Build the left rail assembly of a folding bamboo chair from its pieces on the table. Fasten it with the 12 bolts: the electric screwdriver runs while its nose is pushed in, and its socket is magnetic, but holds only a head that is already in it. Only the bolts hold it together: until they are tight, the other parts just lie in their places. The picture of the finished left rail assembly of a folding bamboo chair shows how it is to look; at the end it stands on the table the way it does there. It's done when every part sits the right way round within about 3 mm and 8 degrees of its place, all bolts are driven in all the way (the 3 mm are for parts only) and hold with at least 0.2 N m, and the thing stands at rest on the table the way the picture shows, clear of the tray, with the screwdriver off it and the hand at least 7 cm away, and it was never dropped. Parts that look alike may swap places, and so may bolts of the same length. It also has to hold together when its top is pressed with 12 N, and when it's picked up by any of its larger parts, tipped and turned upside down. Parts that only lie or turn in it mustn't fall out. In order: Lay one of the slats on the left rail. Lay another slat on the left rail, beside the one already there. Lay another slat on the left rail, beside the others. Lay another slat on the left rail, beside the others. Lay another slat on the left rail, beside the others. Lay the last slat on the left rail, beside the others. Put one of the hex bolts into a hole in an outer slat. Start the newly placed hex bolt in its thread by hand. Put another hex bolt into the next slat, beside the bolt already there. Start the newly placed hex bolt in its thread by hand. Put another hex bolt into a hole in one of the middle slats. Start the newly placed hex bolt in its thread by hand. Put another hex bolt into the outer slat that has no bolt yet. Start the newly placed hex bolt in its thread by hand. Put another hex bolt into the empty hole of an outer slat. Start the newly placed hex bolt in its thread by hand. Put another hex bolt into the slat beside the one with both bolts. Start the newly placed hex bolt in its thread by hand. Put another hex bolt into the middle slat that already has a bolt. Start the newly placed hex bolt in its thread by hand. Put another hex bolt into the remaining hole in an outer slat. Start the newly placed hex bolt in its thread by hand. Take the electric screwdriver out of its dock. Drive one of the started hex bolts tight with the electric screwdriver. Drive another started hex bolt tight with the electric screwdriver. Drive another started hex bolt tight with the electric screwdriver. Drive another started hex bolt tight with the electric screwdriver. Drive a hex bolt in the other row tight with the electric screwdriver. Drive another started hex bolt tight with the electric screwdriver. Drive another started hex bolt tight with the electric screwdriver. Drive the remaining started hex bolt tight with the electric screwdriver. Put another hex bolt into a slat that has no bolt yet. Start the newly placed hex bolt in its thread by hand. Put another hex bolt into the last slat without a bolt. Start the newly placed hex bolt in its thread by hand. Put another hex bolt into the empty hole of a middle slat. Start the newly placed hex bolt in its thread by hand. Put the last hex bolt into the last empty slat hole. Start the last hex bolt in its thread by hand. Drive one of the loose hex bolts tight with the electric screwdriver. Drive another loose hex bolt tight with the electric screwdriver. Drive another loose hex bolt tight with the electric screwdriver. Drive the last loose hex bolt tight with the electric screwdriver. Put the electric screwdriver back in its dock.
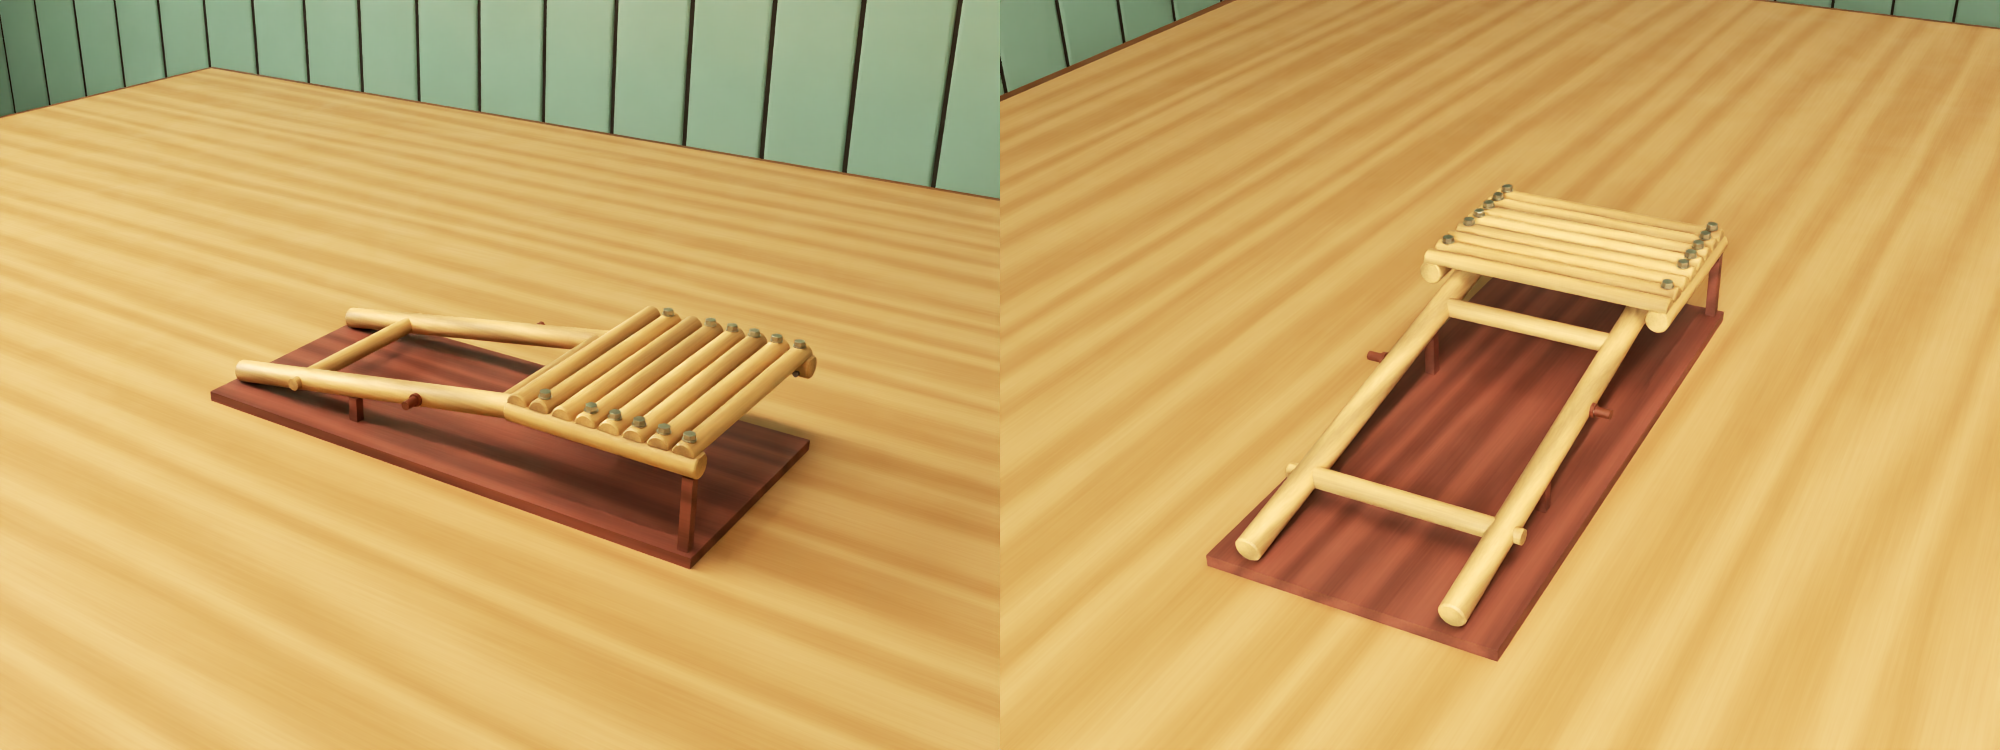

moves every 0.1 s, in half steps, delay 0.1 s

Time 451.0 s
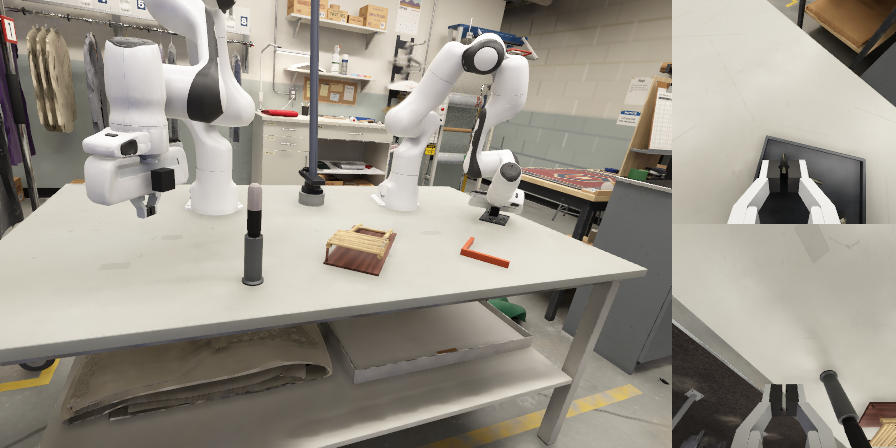C519 R418560410500600501528499596003e406444507 L672597609521570568595501470006e618456574

L493474491498502500500
L490466479496504502500
L484466466494508503500
L472470443492512503500
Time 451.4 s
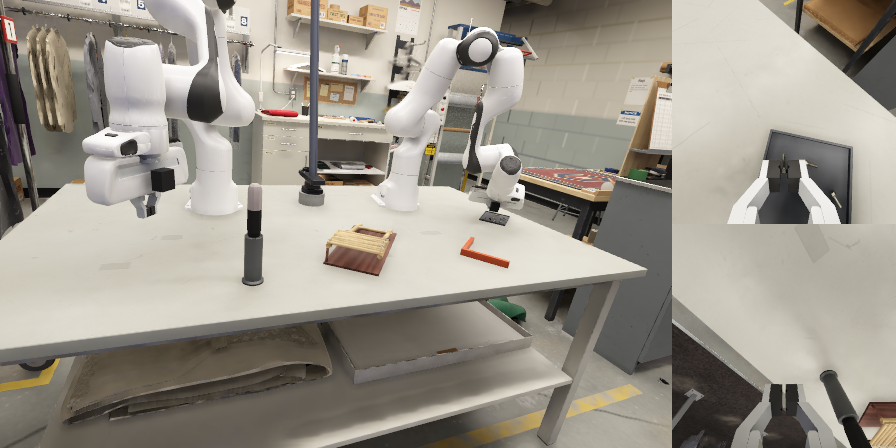C519 R418561410500600501528499596003e406444507 L670591606523572566594501467006e614451578

L464476426489514505500
L460488409487516507500
L456496403485518508500
L450500400485518508500
